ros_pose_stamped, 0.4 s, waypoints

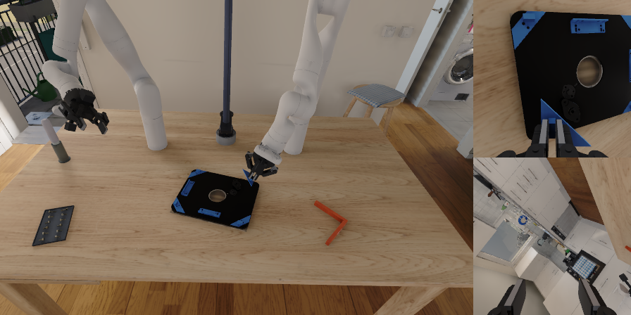R 418 -387 341, 77 61 -20, -59 54 -60, 56. L 383 116 128, -4 -33 -94, -34 -88 32, 7. Camera 1072 28 783, -77 2 -64, 0 100 4
right_pose: {position: {x: 0.4179, y: -0.3873, z: 0.3407}, orientation: {x: -0.480, y: 0.609, z: 0.003, w: 0.632}}
right_gripper: {position: 0.0564}
left_pose: {position: {x: 0.3828, y: 0.1157, z: 0.1285}, orientation: {x: 0.970, y: -0.176, z: 0.009, w: 0.166}}
left_gripper: {position: 0.0066}

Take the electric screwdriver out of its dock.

right_pose: {position: {x: 0.3808, y: -0.4444, z: 0.3925}, orientation: {x: -0.387, y: 0.679, z: -0.014, w: 0.623}}
left_pose: {position: {x: 0.3548, y: 0.1282, z: 0.1132}, orientation: {x: 0.989, y: -0.141, z: 0.003, w: 0.040}}
left_gripper: {position: 0.0000}
